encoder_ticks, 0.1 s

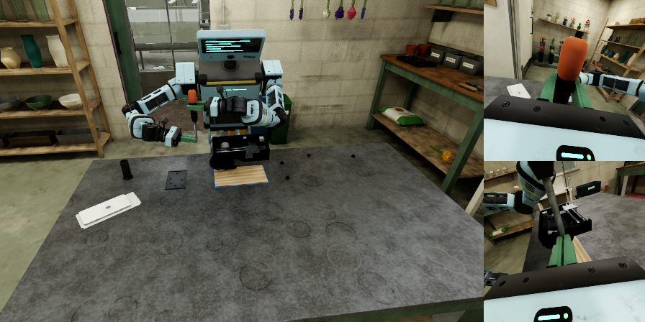R joints 79 62 -50 100 -33 51 -77, 531 -200 973, 17 97 -15, 99 -17 0, 2. L joints 99 -3 -46 72 -68 53 -49, 531 -201 1139, -16 -99 0, -99 16 0, 29. Torso joints 364. Base. Camera 1697 -108 1593, -84 9 -54, 11 99 0
2942,2749,1474,3181,1674,2632,1175,2,3175,2015,1528,2868,1277,2648,1490,29,364,0,0,2048

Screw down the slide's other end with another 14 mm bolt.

2945,2750,1475,3182,1675,2632,1178,0,3175,2015,1528,2869,1277,2647,1490,0,364,0,0,2048
